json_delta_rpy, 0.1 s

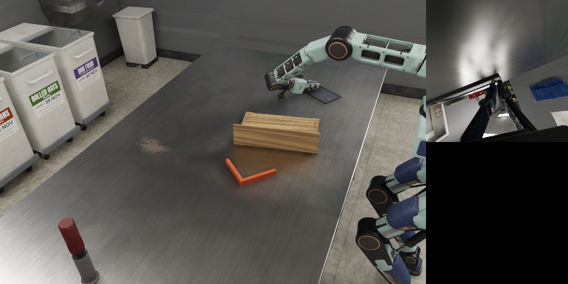R 532 -323 24, -43 -81 -39, 85 -51 12, 6. Base. Camera 193 1237 859, 41 -70 -59, -88 -46 -6

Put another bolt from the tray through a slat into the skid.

{"arm": {"position": {"x": -1.8, "y": 0.9, "z": 0.0}, "grip": 0.02}}
